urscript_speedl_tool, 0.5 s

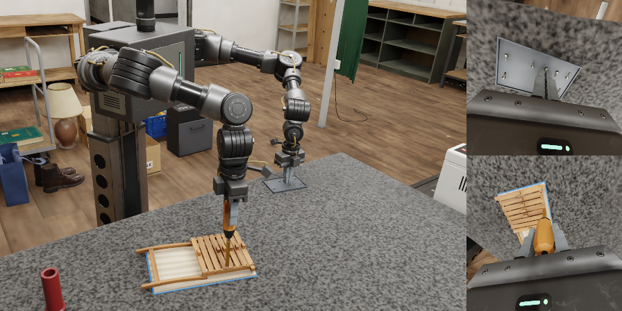R 24 629 922, 0 100 0, 30 0 -95, 31. L 251 814 1458, 0 100 0, 87 0 49, 2. Base. Camera 829, 2 44 90, 100 -5 0

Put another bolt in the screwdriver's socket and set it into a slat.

speedl(in_tool([0.000, 0.002, 0.002, 0.00, 0.00, 0.00]), a=5) # right
rq_move(255) # right
speedl(in_tool([0.000, 0.000, 0.000, 0.00, 0.00, 0.00]), a=5) # left
rq_move(248) # left
set_base([0.000, 0.000, 0.000])
